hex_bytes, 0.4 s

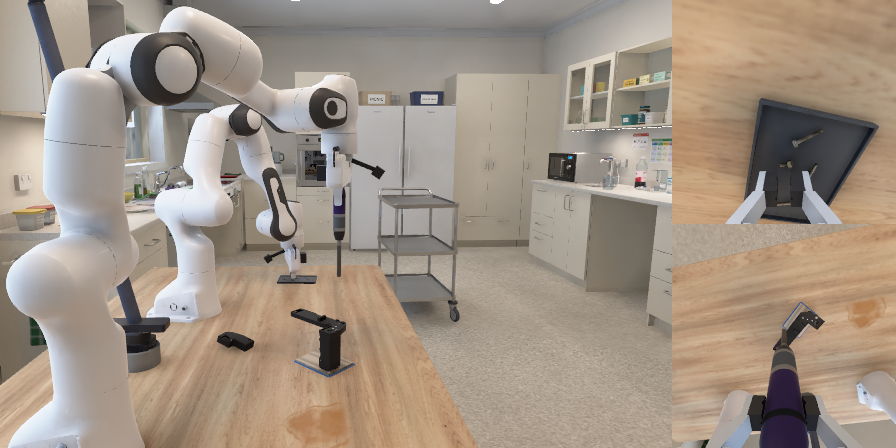R 8 132 1160, 0 100 0, -13 0 -99, 30. L -167 494 1802, 0 100 0, -21 0 98, 10. Camera 524, 0 16 99, 100 0 0

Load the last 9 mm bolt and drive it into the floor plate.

800800800800800800FE97F97DD7D67FA80BDF9E07
